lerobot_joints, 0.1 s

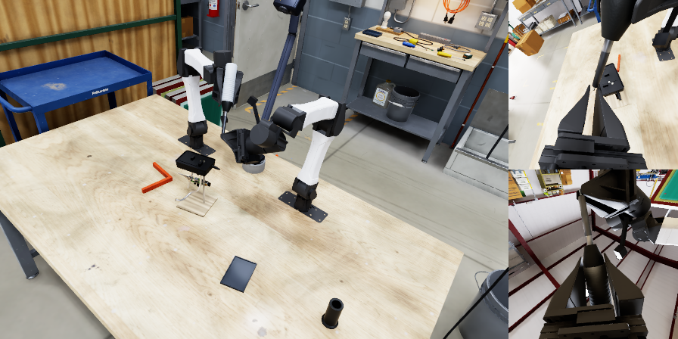R joints 70 -18 108 -13 112 -14, 270 63 424, 66 72 20, -71 69 -16, 36. L joints 5 -13 96 60 34 96, 323 110 349, 26 -86 -45, -85 2 -53, 11. Camera 1019 725 921, -65 -46 -60, -63 77 9
{"right_j1.pos": 70.2, "right_j2.pos": -18.4, "right_j3.pos": 108.3, "right_j4.pos": -12.6, "right_j5.pos": 112.3, "right_j6.pos": -14.2, "right_grip.pos": 47, "left_j1.pos": 5.2, "left_j2.pos": -13.1, "left_j3.pos": 95.9, "left_j4.pos": 60.2, "left_j5.pos": 34.1, "left_j6.pos": 95.9, "left_grip.pos": 15}

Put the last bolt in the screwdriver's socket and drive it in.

{"right_j1.pos": 70.1, "right_j2.pos": -18.5, "right_j3.pos": 107.4, "right_j4.pos": -10.2, "right_j5.pos": 112.2, "right_j6.pos": -14.3, "right_grip.pos": 34, "left_j1.pos": 3.4, "left_j2.pos": -12.6, "left_j3.pos": 94.7, "left_j4.pos": 63.5, "left_j5.pos": 32.8, "left_j6.pos": 92.0, "left_grip.pos": 15}
